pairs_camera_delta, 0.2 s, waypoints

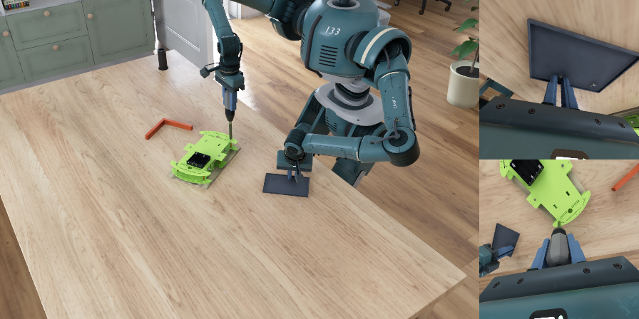R -33 -187 1581, 0 80 60, -55 -50 66, 32. L 178 55 1558, 5 52 85, -99 -8 11, 10. Base. Camera 1017, 0 -79 -61

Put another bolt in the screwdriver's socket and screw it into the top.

R: position x=+0 y=-2 z=-1 rotation rx=+0.0 ry=-0.3 rz=-0.3 grip=-32 | L: position x=+0 y=+0 z=+0 rotation rx=+0.0 ry=+0.1 rz=+0.2 grip=-10 | base forward=+0 left=+0 turn_left=+0.0
